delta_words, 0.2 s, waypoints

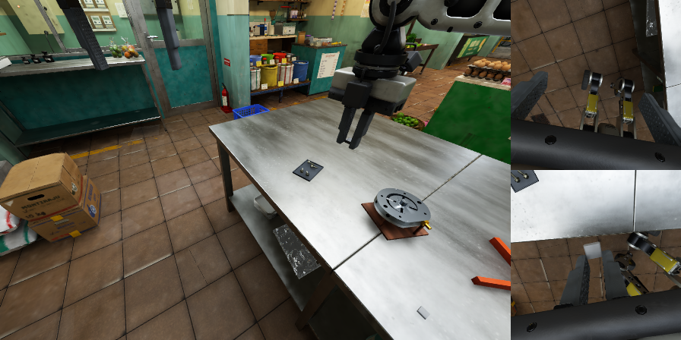R 189 192 325, 0 100 0, 62 0 -78, 17. L -187 54 334, 0 100 0, 100 0 -1, 110. Base. Head 0 40. Camera 483, 0 64 77, 100 0 0

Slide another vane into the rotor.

R right 4 near 1 tipaway 0 close 5 L right 4 away 2 tipaway 0 B500500492
